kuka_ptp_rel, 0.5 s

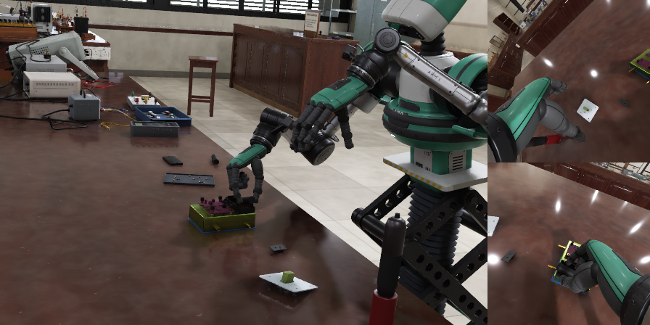R joints 38 17 -37 105 23 -73 47, 548 8 70, -1 39 -92, 100 7 2, 13, tips 15 27 125, 15 67 126, 6 43 72, -10 41 63, -22 40 57. L joints 70 67 -36 115 66 -89 37, 519 295 277, 0 0 -100, -100 0 0, 96, tips 15 12 123, 21 -106 124, 4 -106 125, -13 -107 122, -28 -104 102. Torso joints 205. Base. Camera 1100 1324 540, -36 -89 -26, -93 36 8

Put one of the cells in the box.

R: PTP_REL {A1 0.55, A2 -0.71, A3 -0.34, A4 0.52, A5 -0.49, A6 -1.21, A7 0.67}
R: GRIP(15.1)
R: SET_middle({middle_x 0.0, middle_y -0.6, middle_z 0.2})
R: SET_ring({ring_x 0.1, ring_y 0.2, ring_z 2.8})
R: SET_little({little_x 0.1, little_y -0.5, little_z 1.5})
L: PTP_REL {A1 -0.03, A2 0.05, A3 0.02, A4 0.01, A5 0.03, A6 0.04, A7 -0.01}
